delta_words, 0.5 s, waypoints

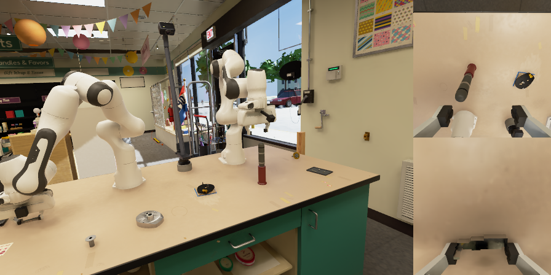R -792 453 814, -4 99 11, 92 -1 39, 62. L 232 171 983, 0 100 0, -92 0 -40, 80. Camera 1227, -1 18 98, 100 7 0

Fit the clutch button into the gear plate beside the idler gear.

R right 1 up 16 away 1 close 10 L left 7 up 5 near 3 tipnear 3 cw 5 close 40
